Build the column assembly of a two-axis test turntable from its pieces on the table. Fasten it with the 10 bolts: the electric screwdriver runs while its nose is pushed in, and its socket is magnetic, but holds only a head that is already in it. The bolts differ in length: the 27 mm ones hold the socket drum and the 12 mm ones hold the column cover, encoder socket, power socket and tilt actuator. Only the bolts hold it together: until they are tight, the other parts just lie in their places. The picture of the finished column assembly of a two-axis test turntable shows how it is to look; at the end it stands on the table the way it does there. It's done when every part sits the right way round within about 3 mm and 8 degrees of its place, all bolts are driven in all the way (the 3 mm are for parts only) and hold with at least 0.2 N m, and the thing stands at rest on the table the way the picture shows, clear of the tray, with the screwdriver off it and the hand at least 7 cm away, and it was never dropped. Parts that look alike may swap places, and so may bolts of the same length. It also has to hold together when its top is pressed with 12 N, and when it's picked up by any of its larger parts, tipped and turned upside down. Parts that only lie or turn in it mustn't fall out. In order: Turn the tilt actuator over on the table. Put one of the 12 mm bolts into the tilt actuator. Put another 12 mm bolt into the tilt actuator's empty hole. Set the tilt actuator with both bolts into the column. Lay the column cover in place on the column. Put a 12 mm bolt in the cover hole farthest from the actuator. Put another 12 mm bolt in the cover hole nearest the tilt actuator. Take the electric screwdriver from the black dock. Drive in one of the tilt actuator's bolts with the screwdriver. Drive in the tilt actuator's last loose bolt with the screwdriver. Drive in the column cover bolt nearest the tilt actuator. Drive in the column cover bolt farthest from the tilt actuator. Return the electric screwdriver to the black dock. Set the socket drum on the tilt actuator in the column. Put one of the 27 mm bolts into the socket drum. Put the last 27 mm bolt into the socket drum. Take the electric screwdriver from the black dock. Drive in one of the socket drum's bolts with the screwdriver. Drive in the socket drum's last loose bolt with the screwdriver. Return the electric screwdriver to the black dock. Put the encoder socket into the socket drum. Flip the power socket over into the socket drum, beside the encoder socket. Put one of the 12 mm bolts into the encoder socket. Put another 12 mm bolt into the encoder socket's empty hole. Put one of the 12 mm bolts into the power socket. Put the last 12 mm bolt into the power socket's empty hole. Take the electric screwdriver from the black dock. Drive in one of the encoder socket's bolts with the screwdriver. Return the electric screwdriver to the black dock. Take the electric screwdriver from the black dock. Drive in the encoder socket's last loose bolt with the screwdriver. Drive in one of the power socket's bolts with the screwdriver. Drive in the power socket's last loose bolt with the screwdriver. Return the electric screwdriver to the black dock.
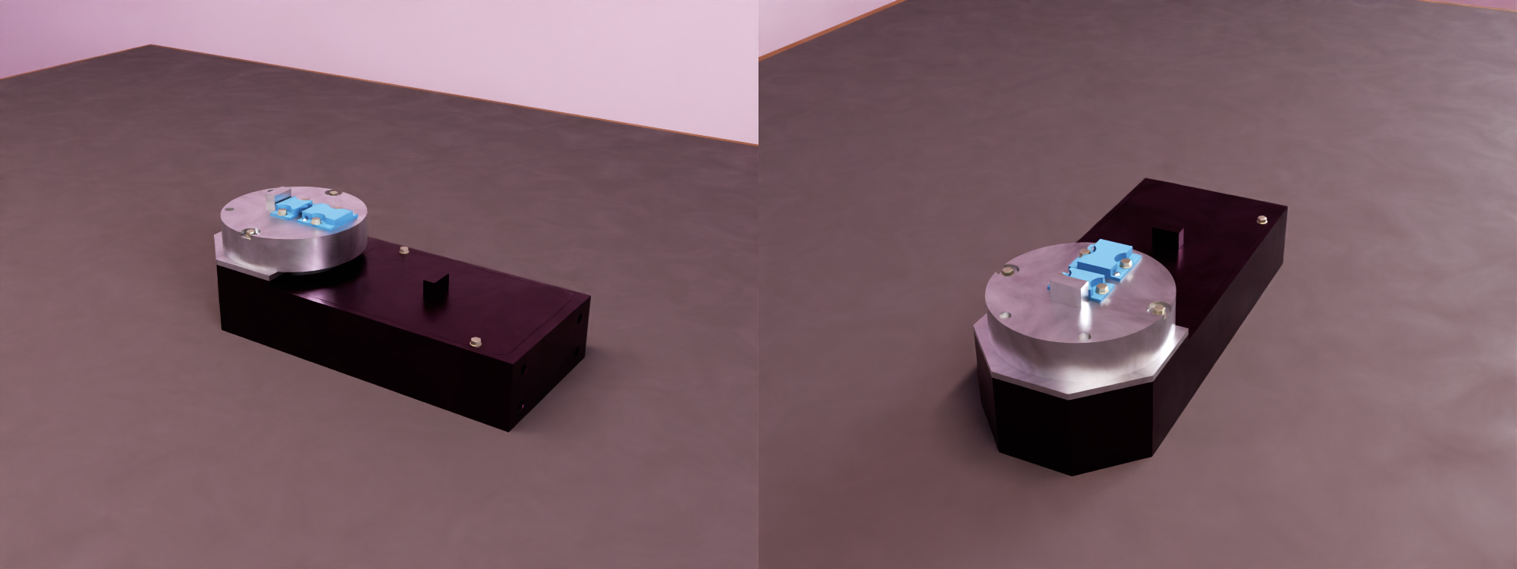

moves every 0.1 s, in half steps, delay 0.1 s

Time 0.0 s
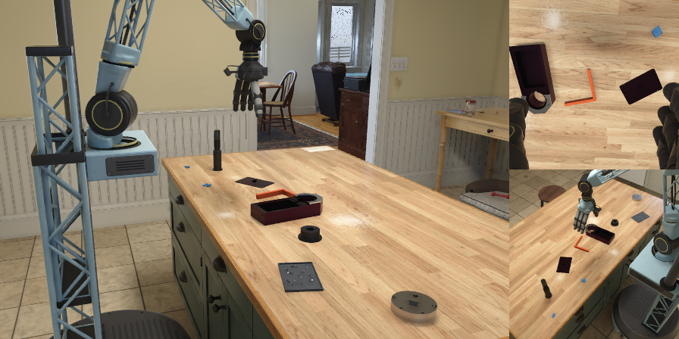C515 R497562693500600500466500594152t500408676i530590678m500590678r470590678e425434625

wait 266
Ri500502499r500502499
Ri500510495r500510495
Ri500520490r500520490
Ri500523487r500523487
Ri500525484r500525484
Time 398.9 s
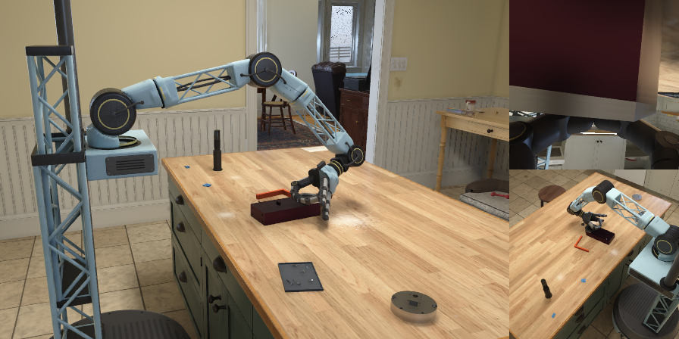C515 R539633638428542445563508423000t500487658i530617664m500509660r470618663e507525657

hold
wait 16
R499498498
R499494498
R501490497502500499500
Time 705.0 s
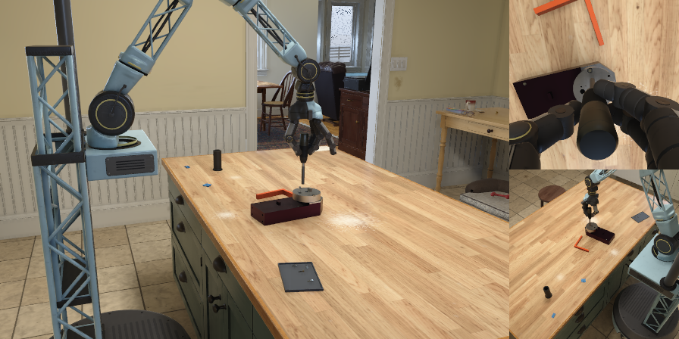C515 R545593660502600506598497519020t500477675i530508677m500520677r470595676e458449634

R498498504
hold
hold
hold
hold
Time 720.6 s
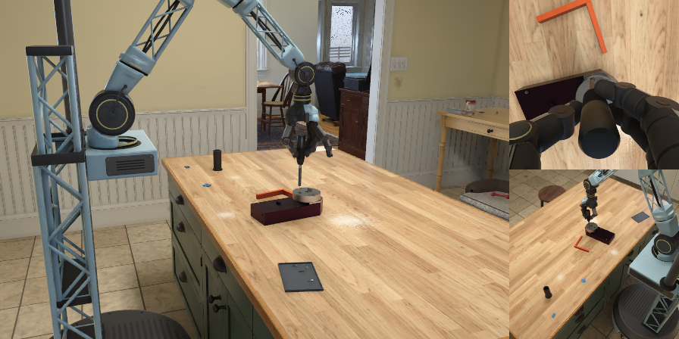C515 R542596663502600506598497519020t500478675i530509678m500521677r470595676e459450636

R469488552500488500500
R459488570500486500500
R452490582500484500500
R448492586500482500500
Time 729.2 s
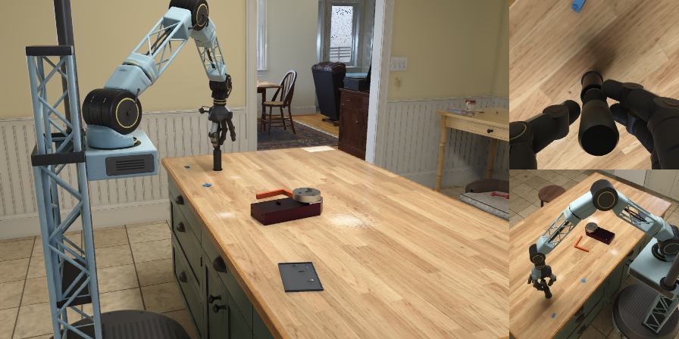C515 R458616796495600506540496592038t500469676i530520678m500530678r470604672e442476702

Rt500494500i500512500m500506500r500515489
Rt500498500m500501500r500510492
R499490498t500501500m500498500
R501476497r500503497
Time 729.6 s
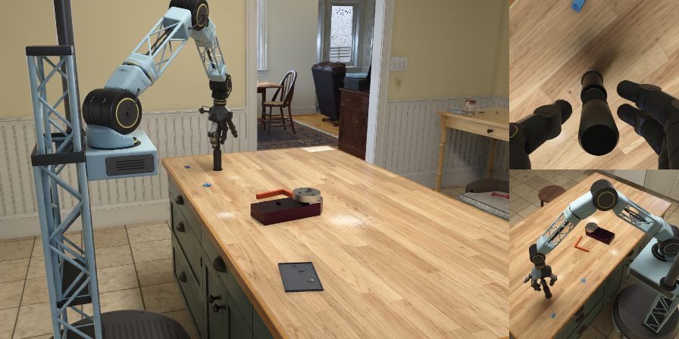C515 R458616796495600506540496592054t500461676i530535678m500538678r470622659e442476702

R499456498m500497500
R500438500
R499424503
R501418502
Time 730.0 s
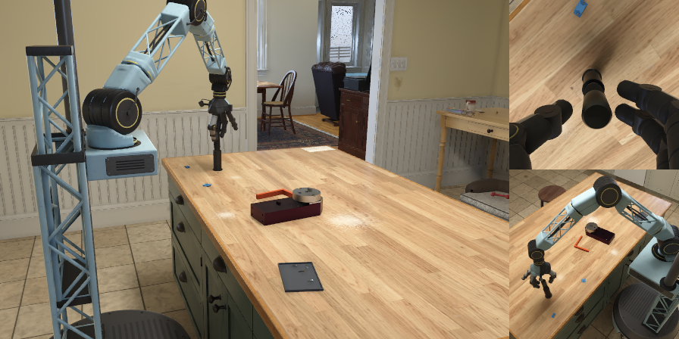C515 R458605796495600507540496592050t500462676i530535678m500536678r470624657e440472699

R500434500
R500454500
R500476500
hold
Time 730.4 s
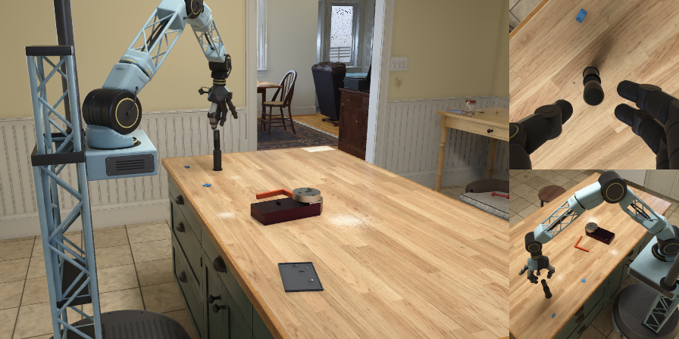C515 R458593796495600507540496592050t500462676i530535678m500535678r470624657e438466694

hold
hold
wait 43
Rt500499501i500502501m500501501
Rt500490504i500517503m500511503
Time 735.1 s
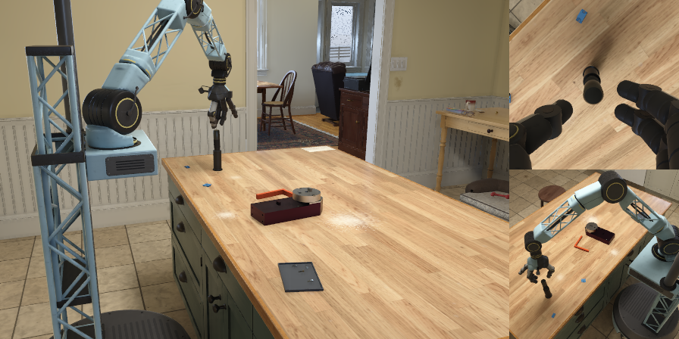C515 R458592796495600506540496592050t500462676i530535678m500535678r470624657e438466694

Rt500470506i500546502m500530505
Rt500459503i500575486m500540502
Rt500457498i500567481m500539498
Rt500468494i500539483m500530495
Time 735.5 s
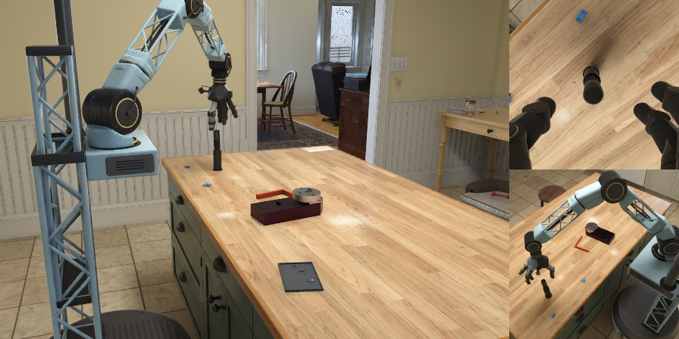C515 R458593796495600506540496592112t500432682i530591677m500568683r470624657e438466694

Rt500482495i500516489
Rt500491497i500510491
hold
Ri500506496
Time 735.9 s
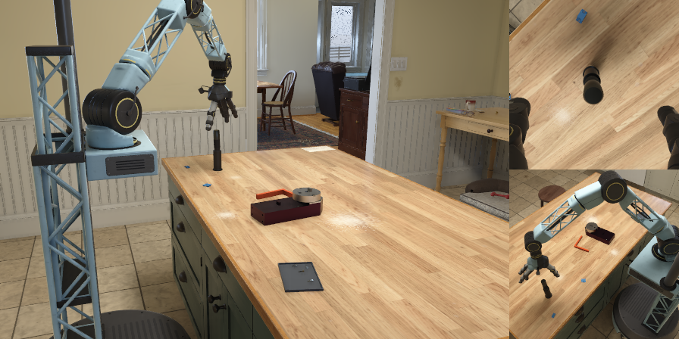C515 R458592796495600506540496592152t500409677i530620660m500590678r470624657e438466694

hold
Ri500501500
hold
hold
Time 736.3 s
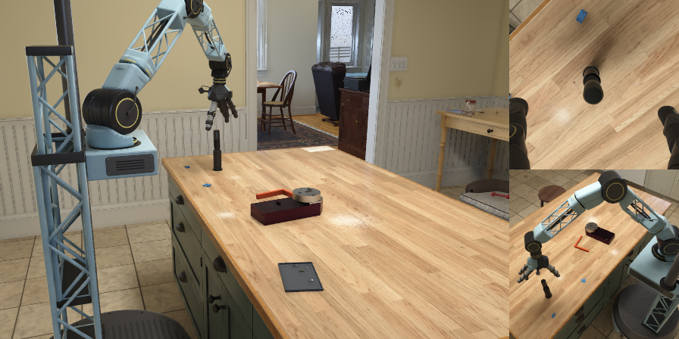C515 R458592796495600506540496592152t500407676i530625657m500590678r470624657e438466694

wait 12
R499498498t500504500m500496500
R497498499500498500500t500507500m500493500
R493500500t500510500m500490500
R488504503499498498500t500510499m500490500
R483508503499498498500t500509499m500490500
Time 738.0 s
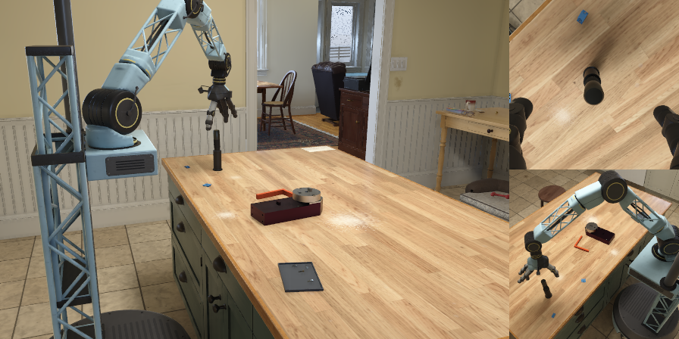C515 R458592796495600506539496592146t500414677i530624658m500583678r470624657e438466694

R478512506t500508499m500489500
R474522507499496498500t500507500m500489500
R466532507497494499500t500507500m500489500
R462540507497494499500t500507500m500489500
